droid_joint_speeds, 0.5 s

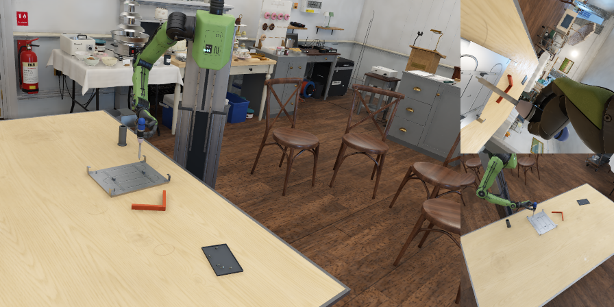R joints -44 30 109 18 -67, 336 -275 948, 93 -34 -17, 33 94 -8, 25, tips 16 27 124, 24 67 125, 7 67 125, -10 43 56. Torso joints 848. Base. Camera 2047 -87 1657, -91 12 -40, 6 99 15

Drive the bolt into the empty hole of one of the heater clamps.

[-0.01, 0.00, 0.03, -0.02, 0.00, 0.89, 0.000, 0.000, 0.000, 0.000, 0.000, 0.000, 0.001, 0.000, 0.002, 0.000, 0.000, 0.000, -0.001, -0.079, 0.001, -0.058]
